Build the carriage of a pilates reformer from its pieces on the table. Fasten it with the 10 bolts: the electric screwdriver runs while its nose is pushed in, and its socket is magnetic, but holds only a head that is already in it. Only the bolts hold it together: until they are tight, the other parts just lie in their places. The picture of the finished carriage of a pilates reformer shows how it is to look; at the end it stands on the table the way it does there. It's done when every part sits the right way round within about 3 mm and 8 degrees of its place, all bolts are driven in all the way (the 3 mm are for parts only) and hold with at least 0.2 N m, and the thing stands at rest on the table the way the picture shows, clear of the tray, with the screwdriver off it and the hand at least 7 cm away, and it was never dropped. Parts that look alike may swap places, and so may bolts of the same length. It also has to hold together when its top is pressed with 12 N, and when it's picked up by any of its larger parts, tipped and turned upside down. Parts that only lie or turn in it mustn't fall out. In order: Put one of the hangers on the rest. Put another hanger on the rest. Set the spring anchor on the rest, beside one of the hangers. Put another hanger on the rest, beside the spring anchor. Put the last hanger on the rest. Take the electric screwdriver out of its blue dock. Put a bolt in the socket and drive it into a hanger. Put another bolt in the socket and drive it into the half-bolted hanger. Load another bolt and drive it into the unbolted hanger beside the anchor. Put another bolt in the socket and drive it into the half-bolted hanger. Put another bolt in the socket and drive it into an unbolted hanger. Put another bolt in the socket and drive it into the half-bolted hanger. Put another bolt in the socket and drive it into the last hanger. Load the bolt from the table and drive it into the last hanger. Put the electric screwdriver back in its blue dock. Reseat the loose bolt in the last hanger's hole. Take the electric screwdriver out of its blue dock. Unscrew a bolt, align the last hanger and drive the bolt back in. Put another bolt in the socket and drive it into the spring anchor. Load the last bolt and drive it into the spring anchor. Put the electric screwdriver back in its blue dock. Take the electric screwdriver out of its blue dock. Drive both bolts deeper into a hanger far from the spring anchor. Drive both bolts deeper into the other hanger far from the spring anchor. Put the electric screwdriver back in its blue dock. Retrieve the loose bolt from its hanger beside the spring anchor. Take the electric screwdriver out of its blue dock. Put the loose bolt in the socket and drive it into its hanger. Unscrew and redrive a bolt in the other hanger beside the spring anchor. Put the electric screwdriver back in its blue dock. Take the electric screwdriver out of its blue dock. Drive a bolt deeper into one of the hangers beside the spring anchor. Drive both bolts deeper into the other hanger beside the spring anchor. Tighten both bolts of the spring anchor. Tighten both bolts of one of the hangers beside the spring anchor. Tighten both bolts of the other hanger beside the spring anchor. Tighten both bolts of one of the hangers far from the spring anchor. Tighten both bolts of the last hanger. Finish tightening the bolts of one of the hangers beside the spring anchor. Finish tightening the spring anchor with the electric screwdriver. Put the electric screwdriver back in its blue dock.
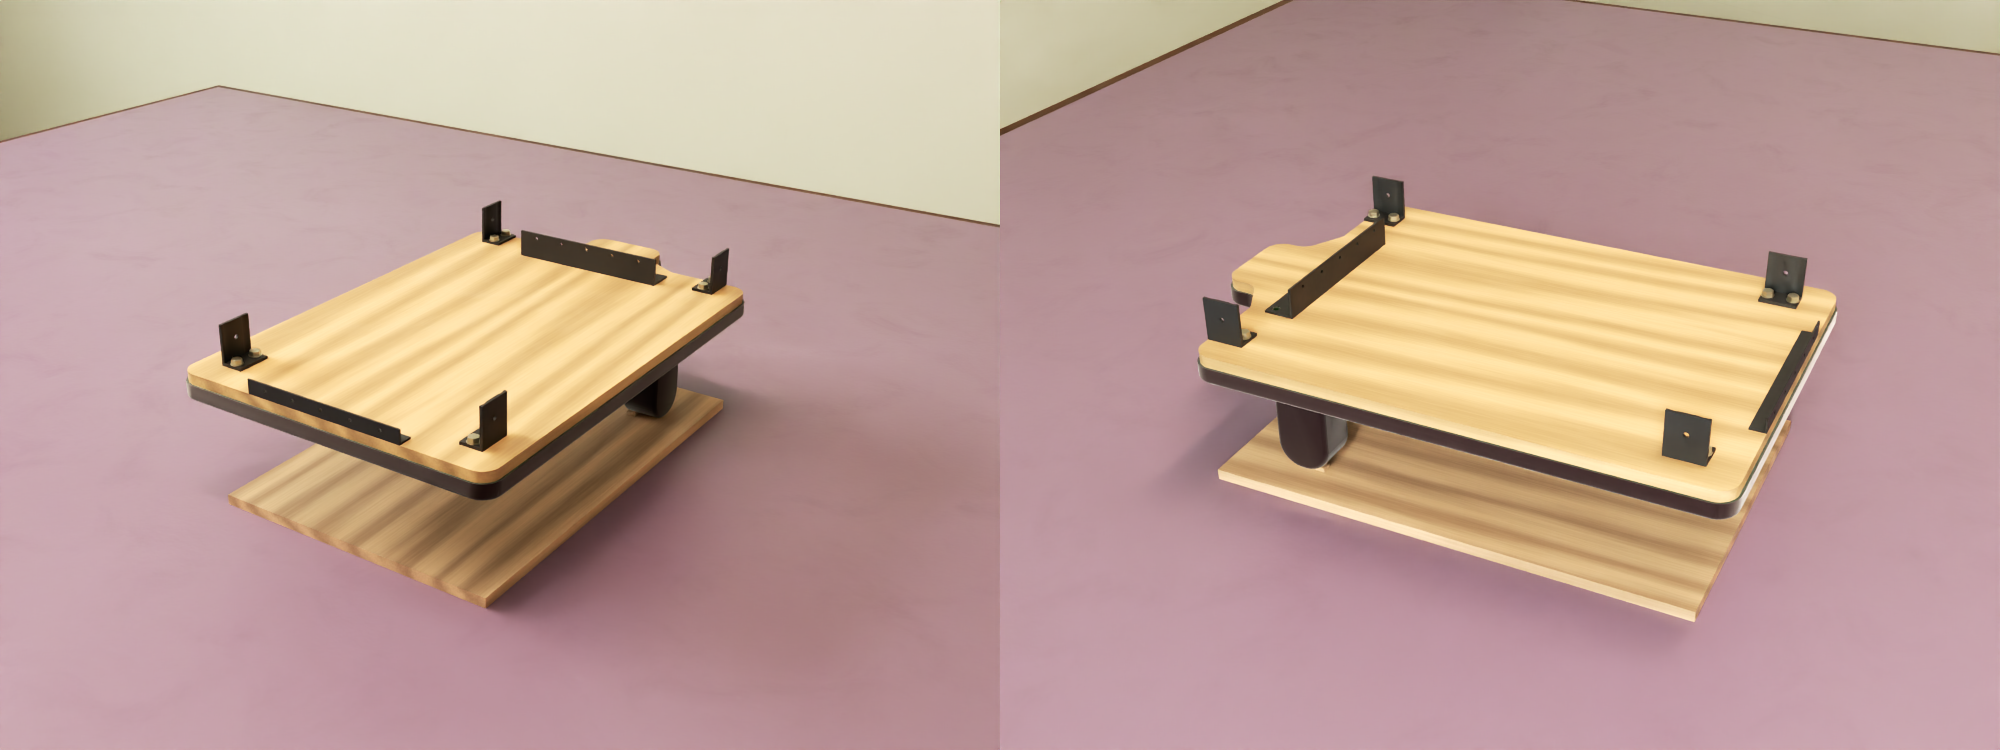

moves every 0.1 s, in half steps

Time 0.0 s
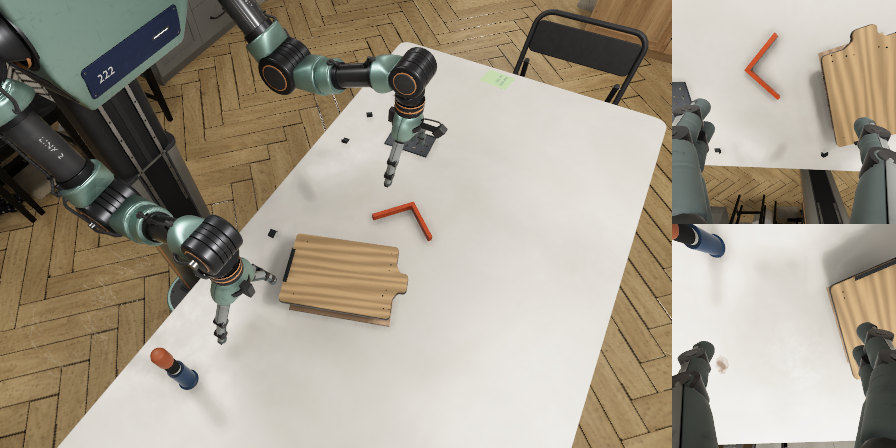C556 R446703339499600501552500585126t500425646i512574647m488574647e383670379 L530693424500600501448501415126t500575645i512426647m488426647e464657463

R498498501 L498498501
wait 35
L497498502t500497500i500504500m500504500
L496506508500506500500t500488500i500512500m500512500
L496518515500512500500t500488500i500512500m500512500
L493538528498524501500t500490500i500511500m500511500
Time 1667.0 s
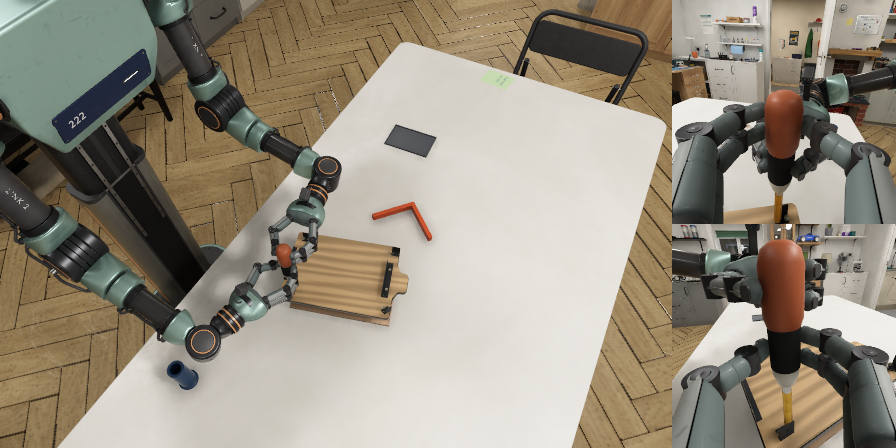C556 R461722370566504575575498434023t500481645i512520646m488520646e360686363 L463709373464501407407500536028t500522645i512477646m488477646e419686466

R497496500
R497500500 L498502501
R496504498 L498506501
R496508498 L497510502
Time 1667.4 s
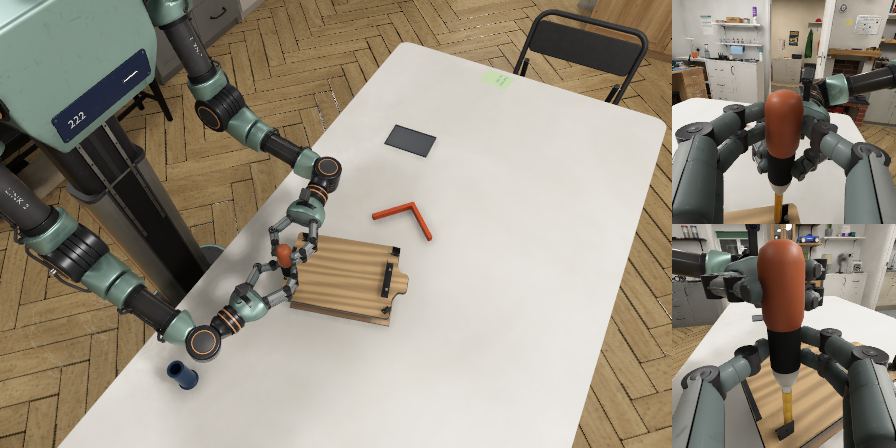C556 R461723370566503575575498434023t500481645i512520646m488520646e361686363 L463710373464500407407500536028t500522645i512477646m488477646e419686466

L498510501
hold
R496498498 L500500503
R496494498 L500496503
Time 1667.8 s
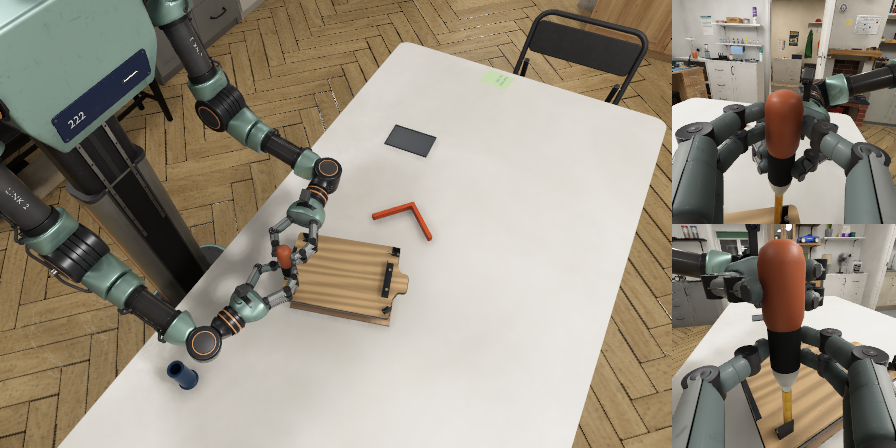C556 R461723370566503575575498434023t500481645i512520646m488520646e361686362 L463710372464500407407500536028t500522645i512477646m488477646e419686466

R496492498 L500494503
R496490498 L498494501
R496490498
L497496502
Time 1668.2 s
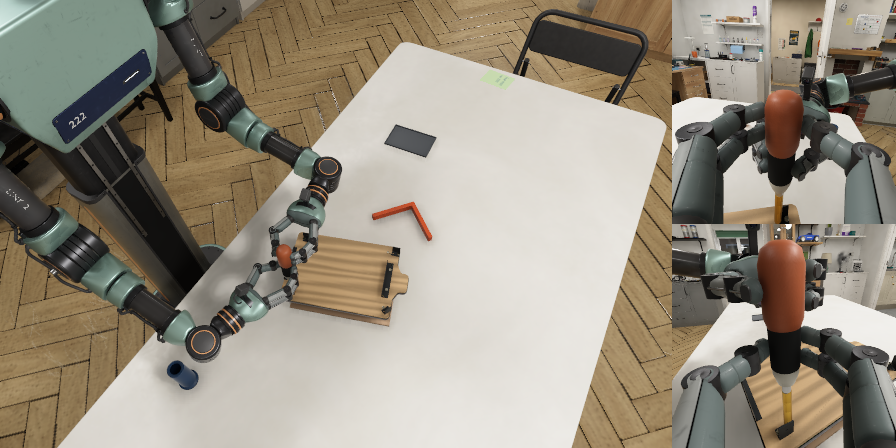C556 R462722370566504575575498434023t500481645i512520646m488520646e360686363 L463709372464501407407500536028t500522645i512477646m488477646e419686466

R494492499
hold
hold
Rt500530485i500475489m500475489
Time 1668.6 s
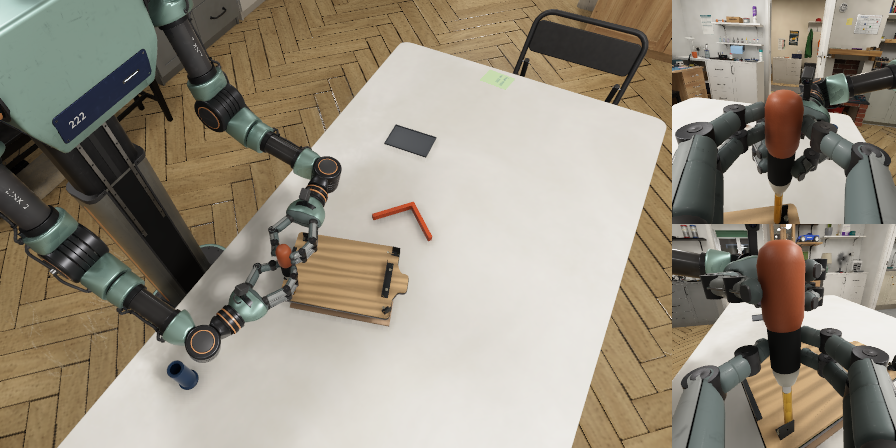C556 R461722370566504575575498434023t500481645i512520646m488520646e360686363 L463709372464501407407500536028t500522645i512477646m488477646e419686466

R496494498500496497500t500515494i500487496m500488496 L498498504500494500500
R497492500500490497500t500499500i500500501m500500501 L496496505500488500500
R499492498500488500500t500498500i500501500m500502500 L495496504500488500500
R499490498500494500500t500498500i500502500m500503500
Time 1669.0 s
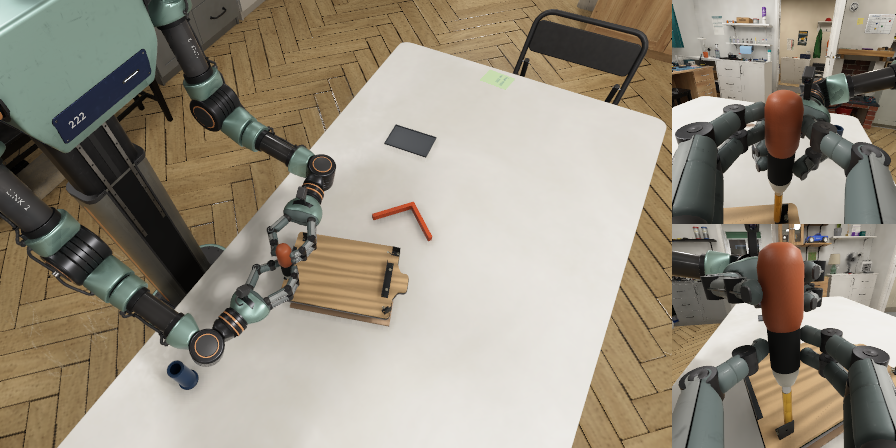C556 R461721370562504578579498438027t500478646i512522647m488522647e363685361 L463709373470501405405500530028t500522645i512477646m488477646e415687468

Rt500497499i500503499m500503499
Rt500492500i500508500m500508500 L497496502
R498496501t500491500i500507500m500506500 L497494502
Rt500494500
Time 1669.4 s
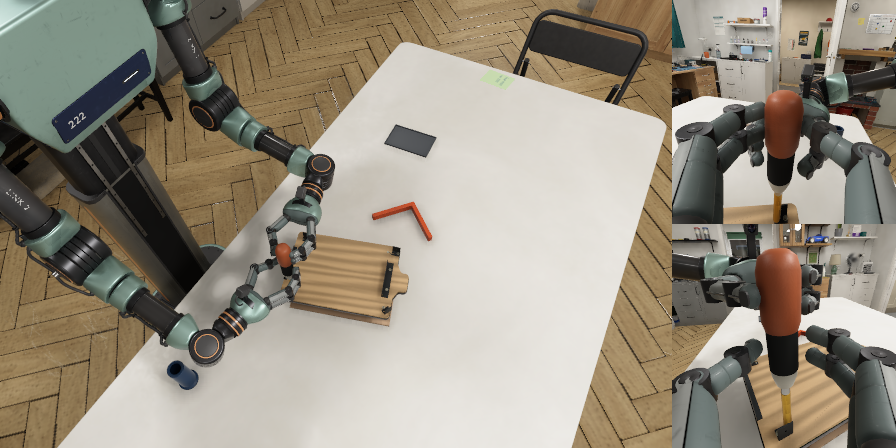C556 R461721369562503578578498438041t500470645i512528646m488528646e363685361 L463709373470501405405500530028t500522645i512477646m488477646e415687468

R497496502m500502500 L498492501m500529487
R498496504 L498492501
R498494504 L498490501
R497494502 L498490501
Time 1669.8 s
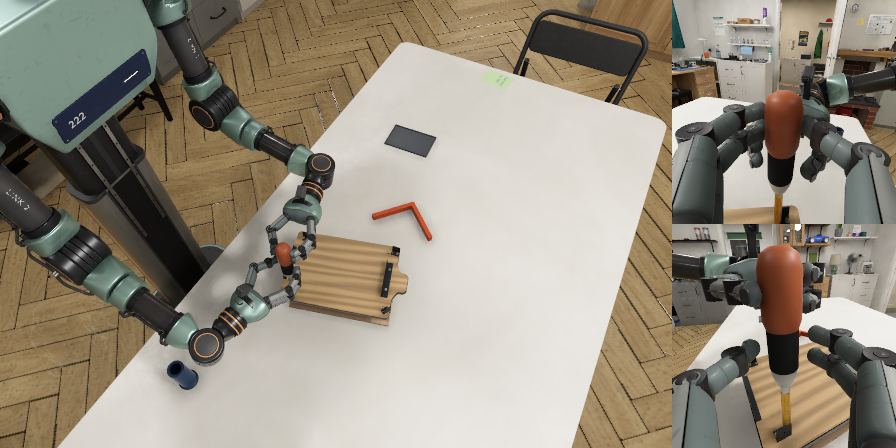C556 R461720370562503578578498438044t500469645i512530646m488529646e363685361 L463708373470501405405500530028t500522645i512477646m488477646e414687468

R498494501500502500500 L498492501500502500500
R498492501500504500500 L500492500500504500500
R498492501500508500500 L500492500500508500500
R497492502500510500500 L498492501500508500500
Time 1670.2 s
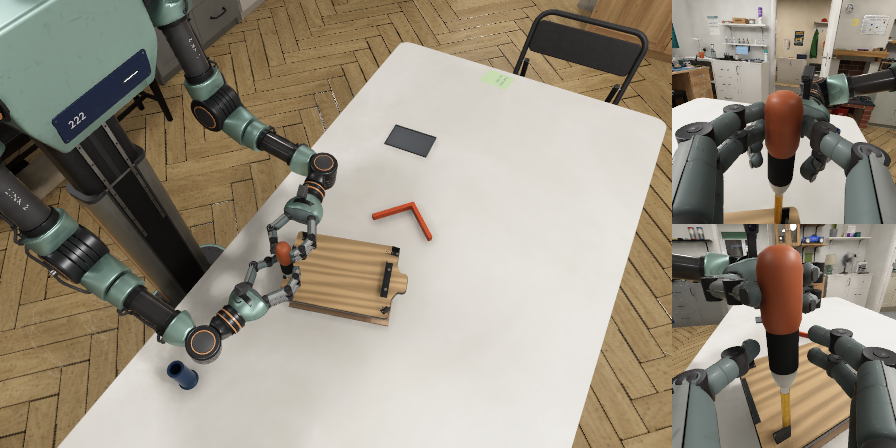C556 R461719370565504576576498435044t500469645i512530646m488530646e361686362 L463707373466501406406500534028t500522645i512477646m488477646e416687467

L498492501500506500500
L498494501
R498496501
hold
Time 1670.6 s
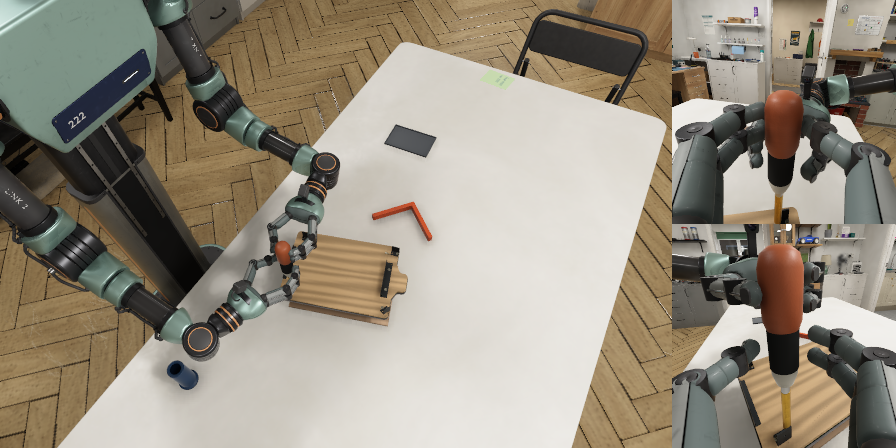C556 R461719370566503575575498434044t500469645i512530646m488530646e359686363 L463706373465501406406500535028t500522645i512477646m488477646e417687467

hold
hold
hold
hold
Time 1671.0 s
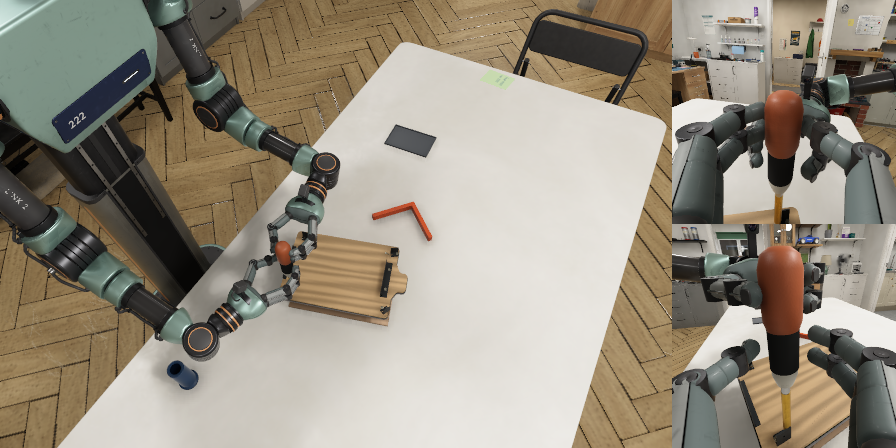C556 R461719370566503575575498434044t500469645i512530646m488530646e359686363 L463706373465501406406500535028t500522645i512477646m488477646e417687467

hold
hold
hold
hold
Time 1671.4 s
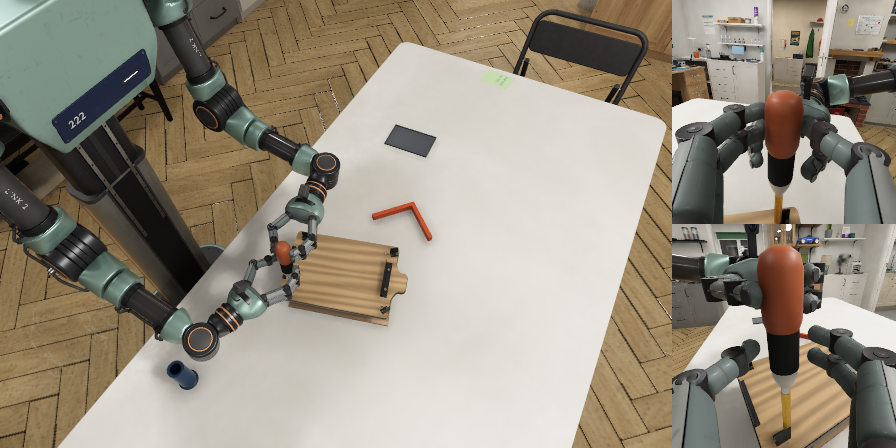C556 R461719370566503575575498434044t500469645i512530646m488530646e359686363 L463706373465501406406500535028t500522645i512477646m488477646e417687467

hold
Lt500468485
hold
hold
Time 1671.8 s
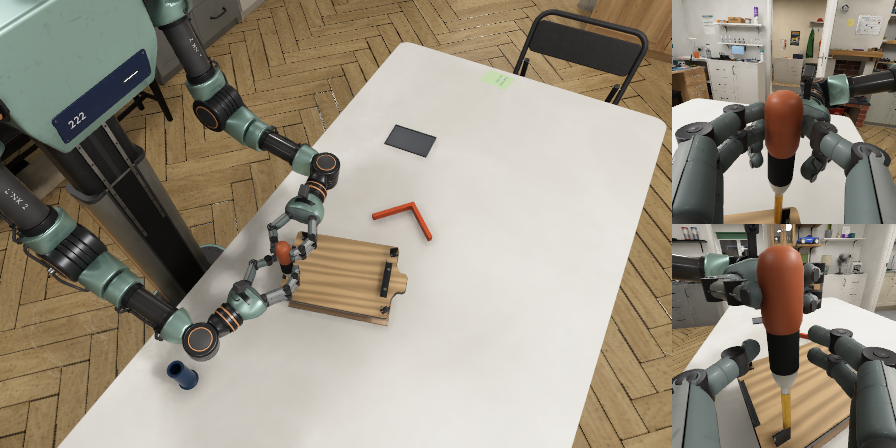C556 R461719370566503575575498434044t500469645i512530646m488530646e359686363 L463706373465501406406500535028t500522645i512477646m488477646e417687467

hold
hold
hold
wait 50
Rt500495500i500506500m500506500 L498496501
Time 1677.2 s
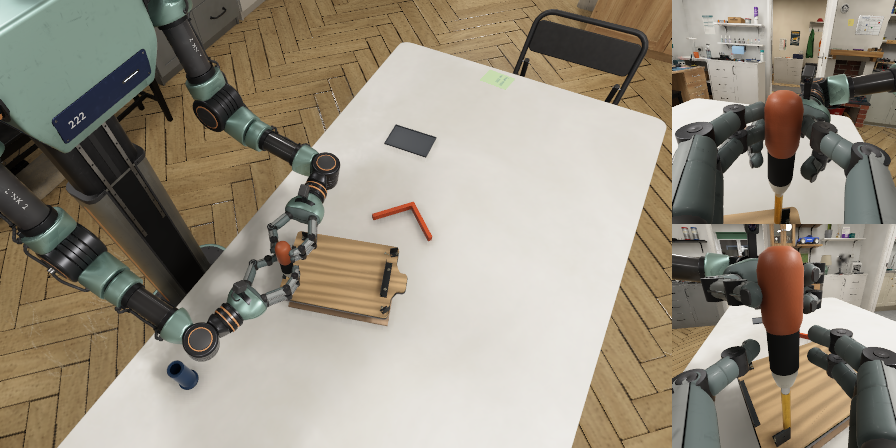C556 R461719370566503575575498434044t500469645i512530646m488530646e359686363 L463706373465501406406500535028t500522645i512477646m488477646e417687467

R497492502t500494500 L497492502
R497486502 L497484502
R497474502 L497474502
R498464501 L498464501
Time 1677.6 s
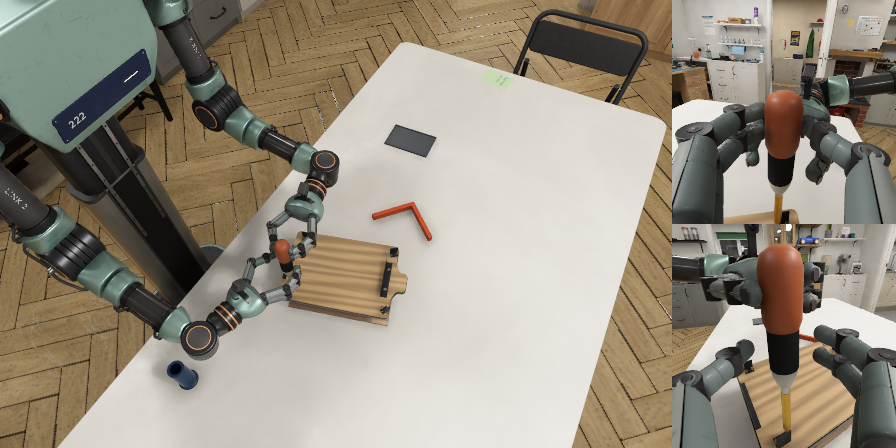C556 R461716370566503575575498434055t500464645i512535646m488535646e358687364 L463704373465501406406500535028t500522645i512477646m488477646e417687467

R498460501 L500460500
R498464501 L500462500
R498472501 L498470501
R498482501 L498480501
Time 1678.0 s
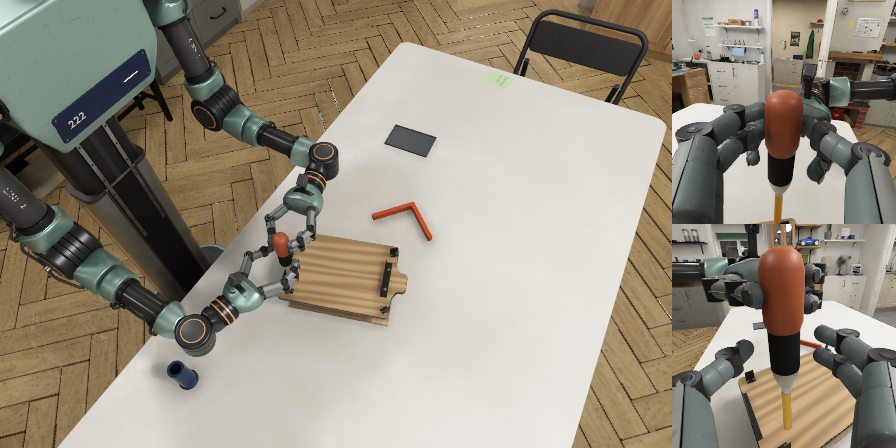C556 R461709370566504575575498434055t500463645i512535646m488535646e356687365 L463697373465501406406500535028t500522645i512477646m488477646e416687467

R498490501 L498488501
hold
hold
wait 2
B501501500
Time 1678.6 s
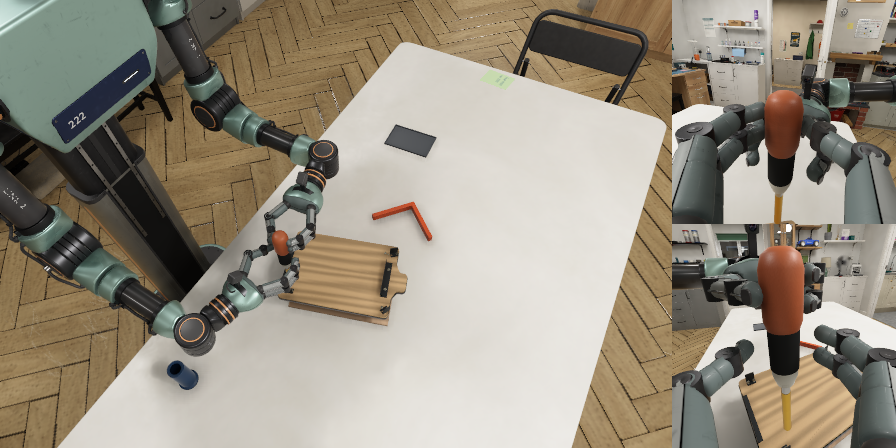C556 R461708370566503575575498434055t500463645i512535646m488535646e356687365 L463696373465501406406500535028t500522645i512477646m488477646e416687467

B504510500
B510525500
B515539500
R508498511 B519548500
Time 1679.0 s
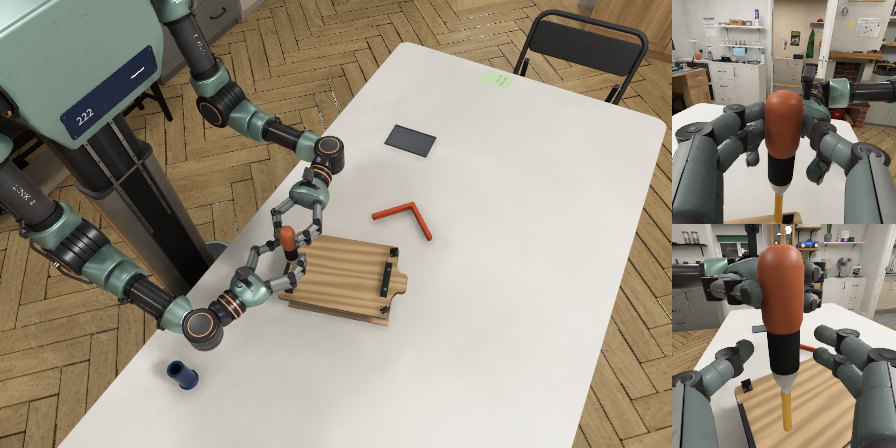C556 R467708374566503575575498434055t500463645i512535646m488535646e363687371 L469696377465502406406500535028t500522645i512477646m488477646e423687473

R510498513 B519547500
B516540500
B510525500
hold
